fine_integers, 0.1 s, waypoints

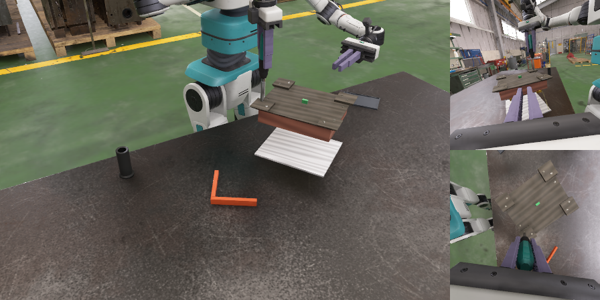R 382 -260 325, 3 5 -100, 87 -49 0, 27. L 448 70 222, -1 -99 -14, -100 1 0, 13. Base. Camera 1045 -1125 802, -56 58 -59, 72 69 0
38213,-26027,32505,-26856,-15723,-883,2679,44824,7017,22244,13054,-13119,11372,1263,0,0,0

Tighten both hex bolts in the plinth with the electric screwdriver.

38191,-26021,32354,-28850,-11870,-1019,0,44791,6987,22190,13060,-13109,11348,1263,-1,-5,-4
